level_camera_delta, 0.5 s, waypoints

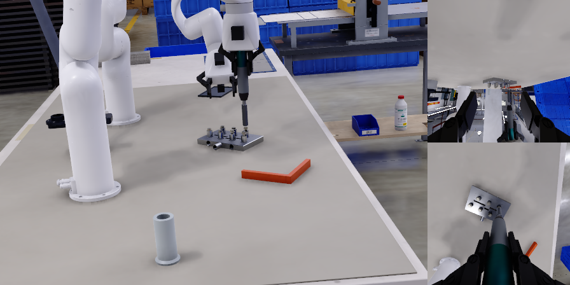R 53 365 1853, -1 100 -1, 98 1 -20, 30. L -10 500 2151, 2 64 -77, 100 0 2, 70. Camera 588, -2 30 95, 100 7 0

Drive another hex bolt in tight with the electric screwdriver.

R501505500500500500470 L500500500
